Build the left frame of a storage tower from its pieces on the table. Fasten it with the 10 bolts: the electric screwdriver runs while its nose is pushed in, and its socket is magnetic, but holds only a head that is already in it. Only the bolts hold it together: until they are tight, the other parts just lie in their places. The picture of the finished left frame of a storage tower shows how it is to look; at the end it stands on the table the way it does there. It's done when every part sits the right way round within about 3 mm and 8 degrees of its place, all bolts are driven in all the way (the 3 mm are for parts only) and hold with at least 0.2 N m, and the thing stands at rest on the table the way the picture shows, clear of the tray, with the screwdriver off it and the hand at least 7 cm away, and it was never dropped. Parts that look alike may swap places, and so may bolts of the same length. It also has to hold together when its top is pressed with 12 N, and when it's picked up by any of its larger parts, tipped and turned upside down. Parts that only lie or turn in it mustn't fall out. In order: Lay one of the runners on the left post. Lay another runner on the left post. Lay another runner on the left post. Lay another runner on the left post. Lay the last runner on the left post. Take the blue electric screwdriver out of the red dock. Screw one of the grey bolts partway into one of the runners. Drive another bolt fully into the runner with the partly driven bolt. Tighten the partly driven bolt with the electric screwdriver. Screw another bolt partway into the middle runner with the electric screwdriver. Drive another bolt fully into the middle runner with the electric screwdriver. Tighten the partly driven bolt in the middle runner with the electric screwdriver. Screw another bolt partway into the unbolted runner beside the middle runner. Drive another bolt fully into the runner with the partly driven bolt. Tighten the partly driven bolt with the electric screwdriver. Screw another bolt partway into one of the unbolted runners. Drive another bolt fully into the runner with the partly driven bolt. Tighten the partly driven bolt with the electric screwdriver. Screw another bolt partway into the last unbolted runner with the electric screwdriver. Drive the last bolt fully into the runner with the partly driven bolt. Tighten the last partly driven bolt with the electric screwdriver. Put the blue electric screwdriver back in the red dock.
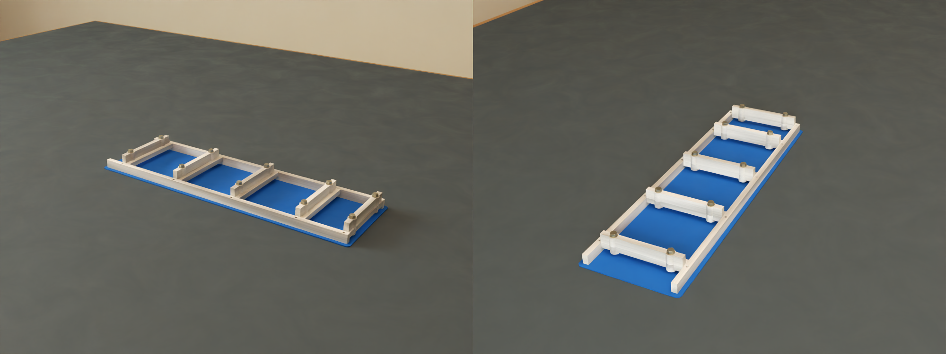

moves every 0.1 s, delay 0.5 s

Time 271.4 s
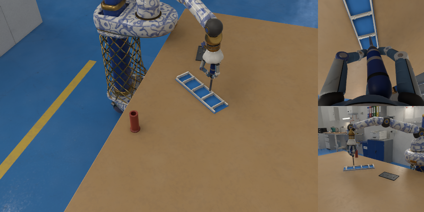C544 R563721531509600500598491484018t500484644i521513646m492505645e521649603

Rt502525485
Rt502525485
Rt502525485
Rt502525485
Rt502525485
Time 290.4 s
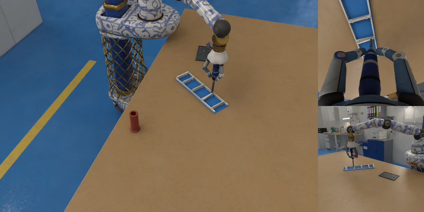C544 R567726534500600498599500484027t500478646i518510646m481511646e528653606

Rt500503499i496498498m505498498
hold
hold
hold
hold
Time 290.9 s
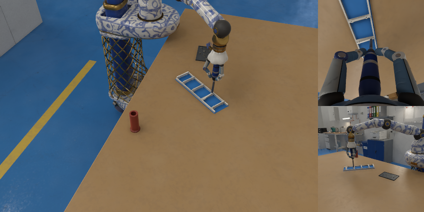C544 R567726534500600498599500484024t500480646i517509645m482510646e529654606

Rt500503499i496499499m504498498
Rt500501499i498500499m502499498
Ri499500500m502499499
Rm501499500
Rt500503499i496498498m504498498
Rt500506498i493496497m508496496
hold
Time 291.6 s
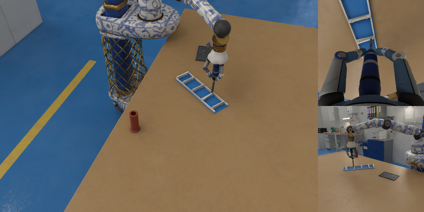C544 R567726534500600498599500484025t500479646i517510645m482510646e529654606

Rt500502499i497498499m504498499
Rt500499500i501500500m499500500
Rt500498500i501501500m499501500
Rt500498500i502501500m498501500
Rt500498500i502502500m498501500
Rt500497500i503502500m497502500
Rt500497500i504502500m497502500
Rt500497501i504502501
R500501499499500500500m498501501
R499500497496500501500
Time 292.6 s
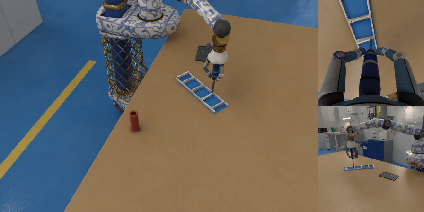C544 R567726534500600498599500484029t500477646i519511646m480511646e529654606

R498500496495500501500t500504500i496498500m503498500
Rt500505500i496498500m504498500
Rt500505500i496498500m504498500
Rt500505500i501500500m504498500
Rt500505500i501500500m504498500
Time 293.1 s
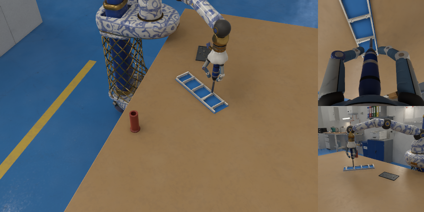C544 R567726534500600497599500484038t500473646i523513646m476513646e529653606

Rt500501500m504498500
Rt500499500m504498500
Rm504498500
Rm504497500
Rt500506498i493496497m506496497
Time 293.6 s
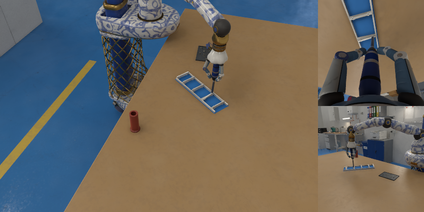C544 R567726533499600493599500484029t500479647i522512647m481511647e529651607

Rt500518492i478488489m520488487
Rt500528484i466481477m532482474
Rt500530481i464479472m535481469
Ri465478473
Rt500528482m534482470
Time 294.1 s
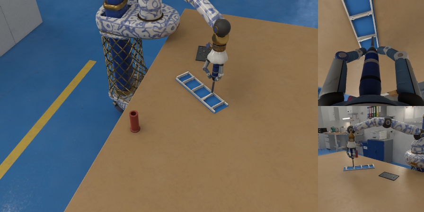C544 R567726533499600493599500484026t500479647i522512647m485508647e529651607

hold
Ri466478473
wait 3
Ri466477473
hold
hold
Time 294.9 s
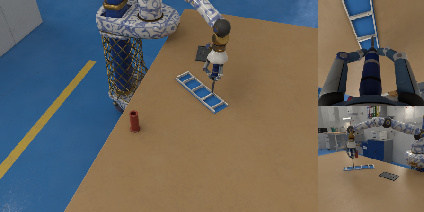C544 R567726533499600493599500484020t500482645i519512646m487507646e529651607

hold
Rm534483471
hold
hold
hold
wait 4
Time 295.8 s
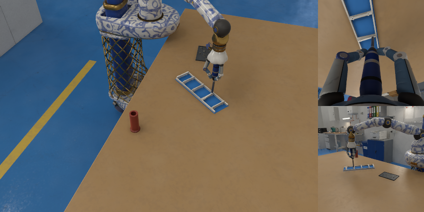C544 R567726533499600493599500484020t500482645i519512646m487507646e529651607

hold
Ri466476473
hold
R500500500
R500501502498500501500m534483471
R500502507493500501500
R500502513488500501500
R500502518483500501500
R500503520481500500500
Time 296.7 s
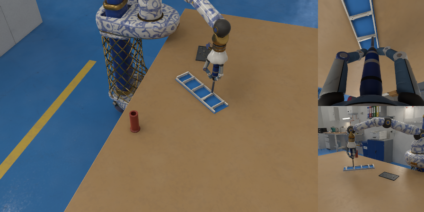C544 R567726533499600494599500484020t500482645i520512646m488507646e529651607

R500504521480500501500
R500505522480500501500
R500506522480500501500
R499505518483500501500
R500502510490500501500
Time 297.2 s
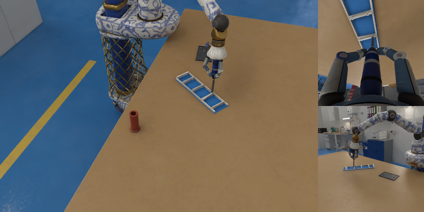C544 R567727538498597475599498484020t500482645i520512646m488507646e530637616

hold
hold
hold
Rm533483472
hold
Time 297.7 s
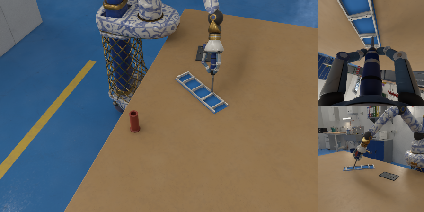C544 R567729548497583445599494486020t500482645i520512646m488507646e541625638

Ri465477472
hold
hold
hold
hold
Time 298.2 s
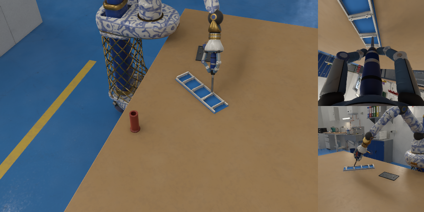C544 R567728548497583444599494486020t500482645i520512646m488507646e543625640

hold
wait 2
R499498500
R499495500
R500491500e502492501
R501492500
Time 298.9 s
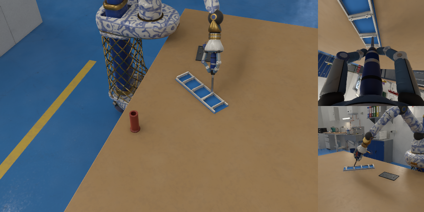C544 R567728548496583444599494486020t500482645i520511646m488507646e543625640

hold
hold
hold
hold
hold
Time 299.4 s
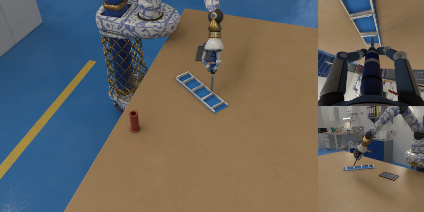C544 R567727548496583444599495485020t500482645i520511646m488507645e543624640

hold
hold
hold
hold
hold
hold
hold
Rm532483473
Rt500527483
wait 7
Ri464478471
hold
hold
hold
hold
hold
hold
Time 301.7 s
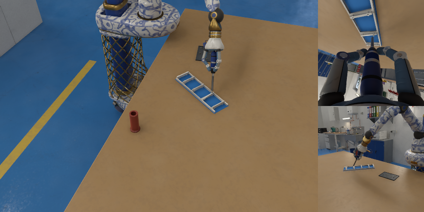C544 R567726548496583444599495485020t500482645i520511646m488507646e544623640

hold
Ri465477471
Rm532484473
R500498504
R500497510
R501494519501498501500
R502492527503495503500
R503491533505489507500
R504492536508483510500
R504492537510478512500
R504493535511474513500
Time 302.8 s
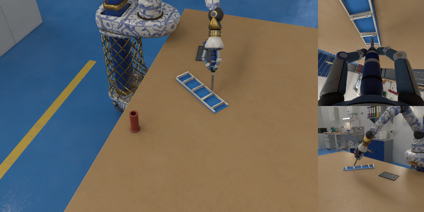C544 R567725550496583444599495486020t500482645i520512646m488507645e544622642

R504495534512471512500
R504495534512470511500
R503495534512470510500
R504495534512470509500
R504496534512469508500
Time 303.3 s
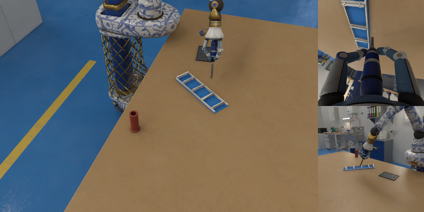C544 R570722566498588452599507509020t500482645i520512646m488507646e537614647

R504498534511468507500
R504498535511468505500
R503498535511468504500
R502499534511470502500m532484474
R503502532510472501500
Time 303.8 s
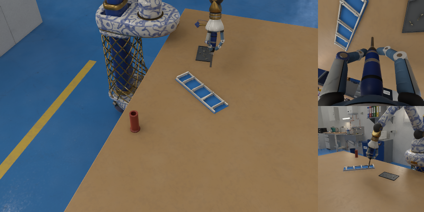C544 R573720586501596472575517564020t500482645i520512646m488507646e526608645

R503506527508477500500
R502510522506483500500
R501514516504490500500
R500515510
R499513506
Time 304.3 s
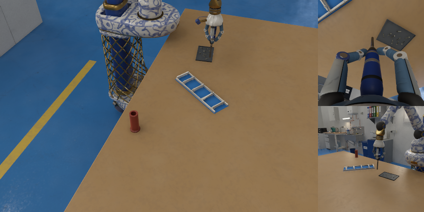C544 R575719602504599490533508594020t500482645i520512646m488507646e519606643

R499508504
R500503502
Ri464477470
hold
hold
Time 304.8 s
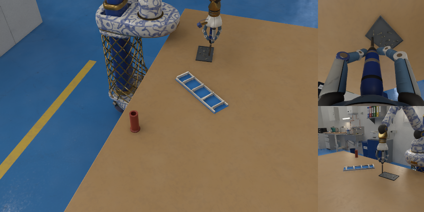C544 R576726613506600500507500600020t500482645i520512646m488507646e519608640

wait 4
Rt501527483
Rt501527483
Rt501527483
Rt501527483
Rt501527483
Rt501527483
Rt501527483
Rt501527483
Rt501527483
Rt501527483m532485474
Rt501527483
Rt501527483
Rt501527483
Rt501527483
Rt501527483m532485475
Rt501527483i465476470
Rt501527483
Rt501527483
Rt501527483
Rt501527483
Rt501527483
Rt501527483
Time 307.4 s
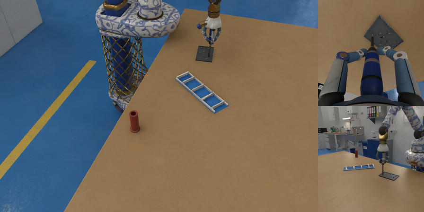C544 R576728613506600500507499600020t500482645i520512646m488507646e520608639

Rt501527483
R498500500t501527483
R497500499t501527483
R495500498t501527483
R494501498t501527483m531485475
R496502499t501527483i464476469
R498503499t501527483
Rt501527483
Rt501527483
Rt501527483
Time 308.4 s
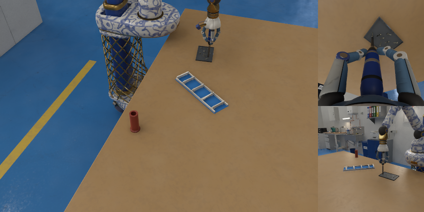C544 R574728613506600500508499600020t500482645i520512646m488507646e520608639

Rt501527483
Rt501527483
Rt501527483
Rt501527483
R500500501t501527483
Rt501527483m531485476
R500500500t501527483
R500500500t501527483
R500501500t501527483
Rt501527483
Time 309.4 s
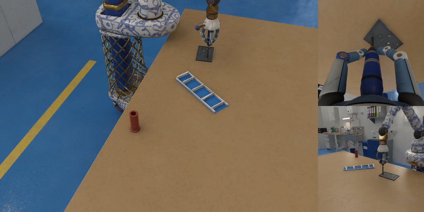C544 R574729612506600500507499600020t500482645i520512646m488507646e520609638

R500500500t501527483
R500499500t501527483
Rt501527483
Rt501527483
Rt501527483
